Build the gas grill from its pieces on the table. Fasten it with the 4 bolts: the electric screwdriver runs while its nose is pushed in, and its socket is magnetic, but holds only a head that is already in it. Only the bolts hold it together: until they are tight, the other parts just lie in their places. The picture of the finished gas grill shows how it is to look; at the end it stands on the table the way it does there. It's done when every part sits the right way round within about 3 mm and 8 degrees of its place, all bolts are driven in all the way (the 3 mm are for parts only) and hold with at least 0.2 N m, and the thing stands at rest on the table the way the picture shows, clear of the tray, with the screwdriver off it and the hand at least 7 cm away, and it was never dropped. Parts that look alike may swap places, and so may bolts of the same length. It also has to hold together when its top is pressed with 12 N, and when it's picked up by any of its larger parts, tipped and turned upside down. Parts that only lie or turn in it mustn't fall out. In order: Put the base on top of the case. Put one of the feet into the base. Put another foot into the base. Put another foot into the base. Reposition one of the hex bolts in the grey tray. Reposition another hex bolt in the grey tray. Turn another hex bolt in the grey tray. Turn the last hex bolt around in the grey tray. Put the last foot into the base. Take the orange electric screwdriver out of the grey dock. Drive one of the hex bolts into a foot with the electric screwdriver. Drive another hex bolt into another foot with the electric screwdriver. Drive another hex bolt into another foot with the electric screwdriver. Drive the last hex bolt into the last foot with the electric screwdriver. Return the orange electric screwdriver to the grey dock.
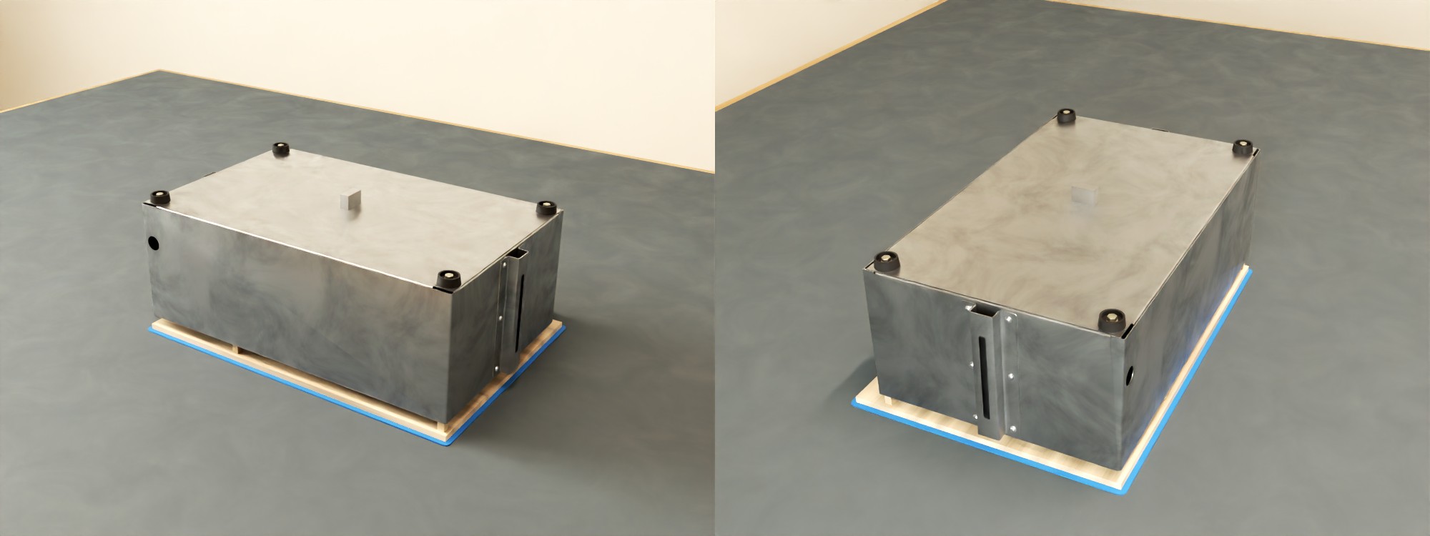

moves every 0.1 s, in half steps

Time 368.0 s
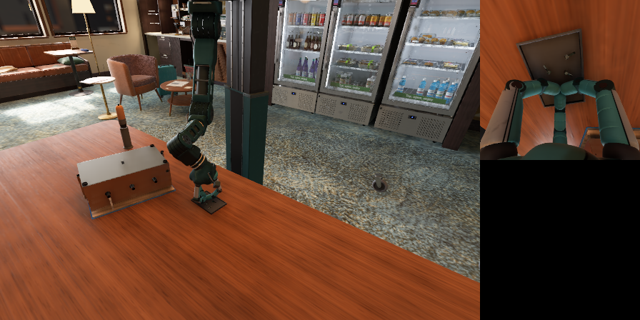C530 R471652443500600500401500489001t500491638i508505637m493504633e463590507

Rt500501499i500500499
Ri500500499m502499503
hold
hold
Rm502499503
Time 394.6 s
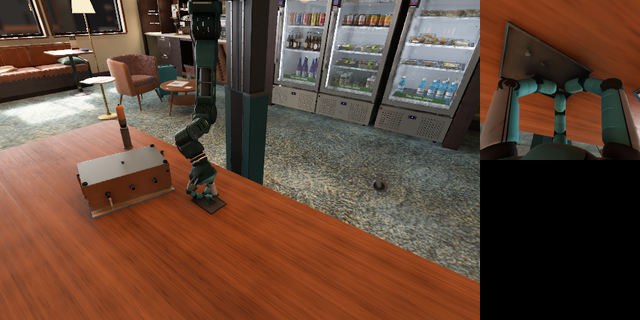C530 R470652448502600508426496568016t500484636i516509637m486508636e465595520

R500488500i500500499
R500486500i499499499
R500486500
R500492500
hold
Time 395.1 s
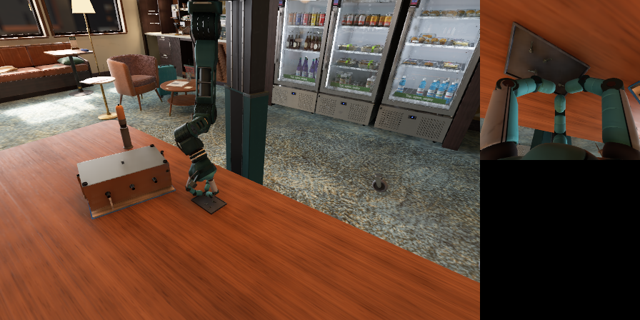C530 R470649448502600508426496568018t500483636i516509636m485509636e465595520

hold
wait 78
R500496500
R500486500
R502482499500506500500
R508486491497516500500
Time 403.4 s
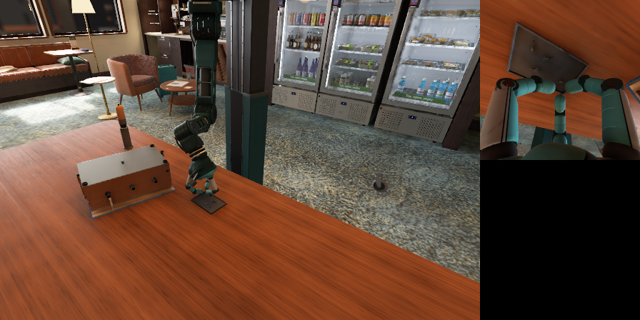C530 R470646448502600508428496569018t500483636i516509636m485509636e465595520

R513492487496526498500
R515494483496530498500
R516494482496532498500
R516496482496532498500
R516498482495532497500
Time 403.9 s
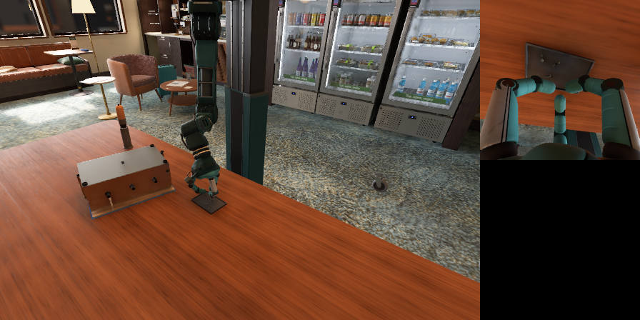C530 R475645443506600504450500586018t500483636i516509636m485509636e466595522

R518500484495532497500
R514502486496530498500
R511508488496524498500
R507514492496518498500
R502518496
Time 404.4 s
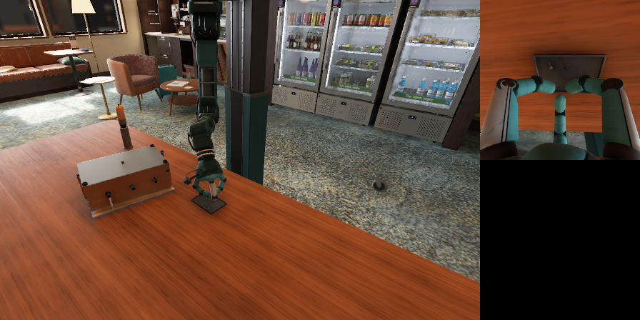C530 R478646439509600498473504596018t500483636i516509636m485509636e468596523

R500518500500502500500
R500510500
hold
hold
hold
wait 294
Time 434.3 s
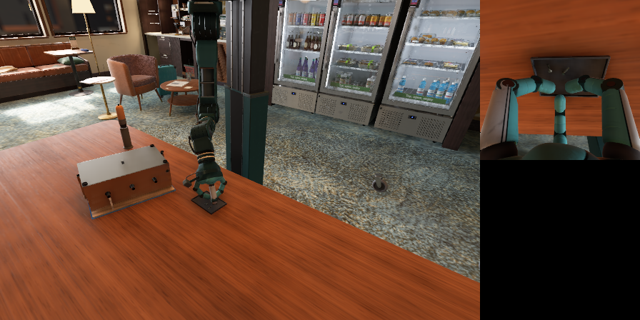C530 R478649439509600498474504596018t500483636i516509636m485509636e468596523

R499498498500494500500
R499496498500486503500
R498496497501476504500
R496496495501470504500
R496494495499466506500
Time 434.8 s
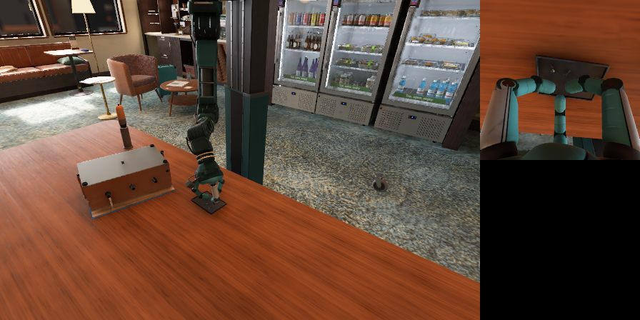C530 R478648439505600500455503589018t500483636i516509636m485509636e467595521

R496494495499466506500
R496496495501466504500
R496498498501466504500
R496498498499466506500
R496500498499466506500
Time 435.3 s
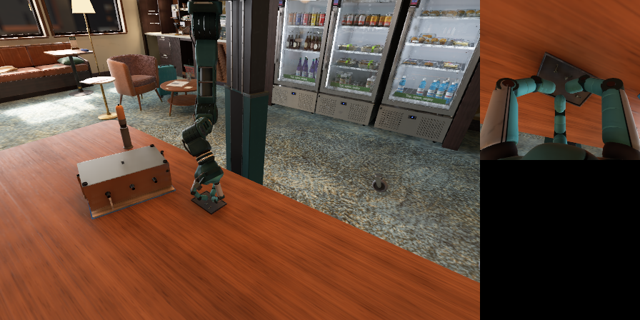C530 R477647438500600500428500570018t500483636i516509636m485509636e467594516

R498500497501466504500
R496502495501464504500
R495502497500466503500
R496500498500466503500
R494502499499466506500
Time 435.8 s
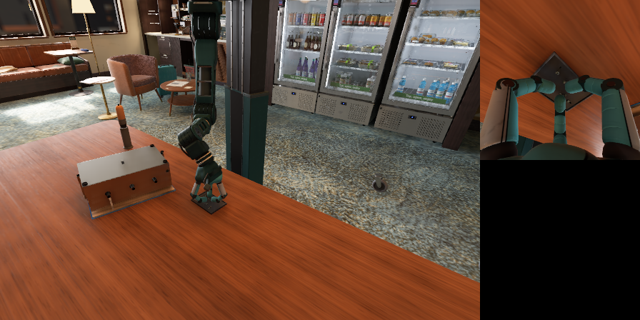C530 R475647437496600499409497542018t500483636i516509636m485509636e466592511

R496502498499466506500
R496500498500466503500
R496502498500466503500
R496502498500466503500
R496502498500468503500
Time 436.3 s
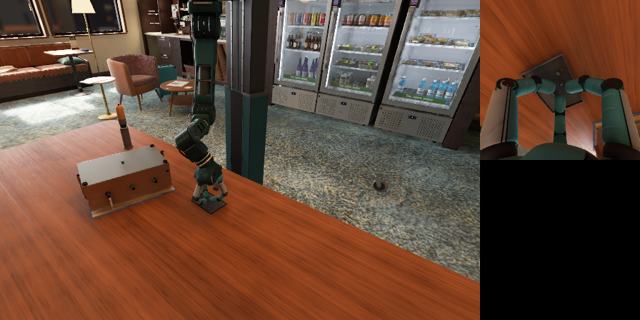C530 R474648436493600496401494510018t500483636i516509636m485509636e465590506

R496502498500476503500
R497500500501484502500
hold
R500500500500498500500
hold
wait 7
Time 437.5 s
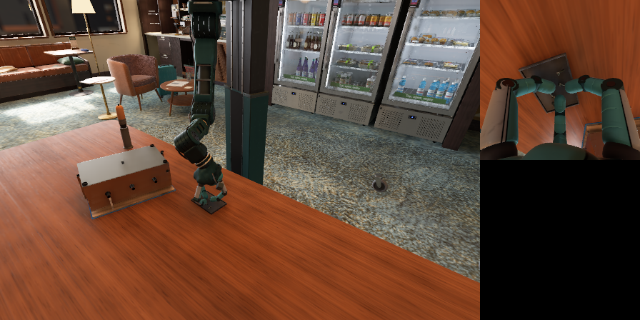C530 R474648436493600496400493500018t500483636i516509636m485509636e465589504

hold
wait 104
R498504501500496500500t500502499i497498498m503498498
R498508501500492500500t500504498i494497497m506497497
R499508498t500506496i491495494m509495494
R499508498t500507497i491495495m508495495
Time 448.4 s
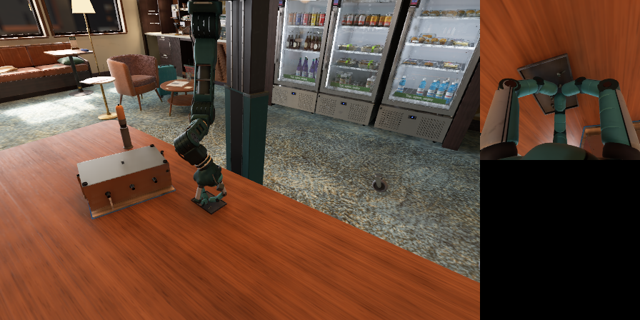C530 R473650436493600496400493496005t500487633i509505632m491505632e465589504

R500508500m506496496
R500508500t500504499i496497498
R501510502t500497504i504502505m495503505
R500508500t500496504
R500508500
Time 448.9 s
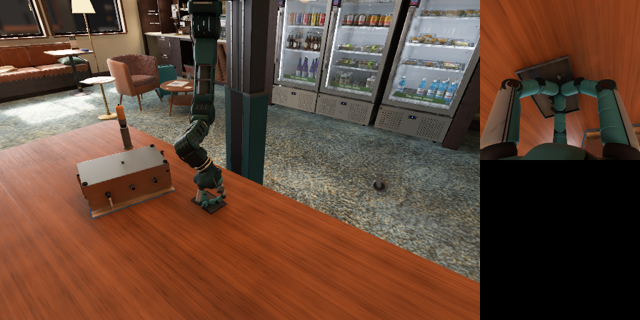C530 R473652436493600495400493496007t500488636i510506636m490506635e465589504

R500506500
hold
R498502501t500501501i499499500m501500501
Rt500505501i496497500m504498501
hold
Rt500504501i496497500m505497500
